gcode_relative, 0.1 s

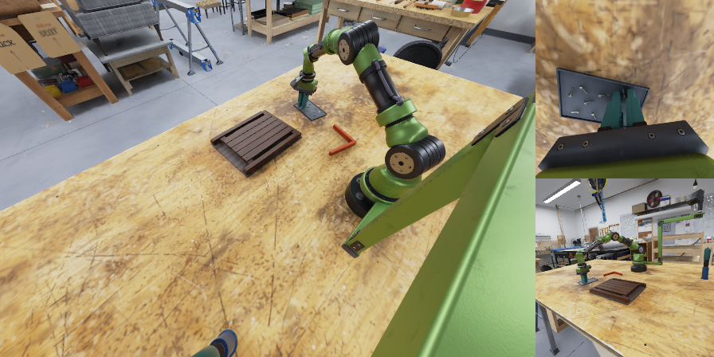R 500 -235 18, 0 0 -100, 98 19 0, 12. Camera 32 450 536, 41 -40 -82, -69 -72 0

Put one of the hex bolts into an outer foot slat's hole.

G91 G1 X0.3 Y-0.4 Z-0.1
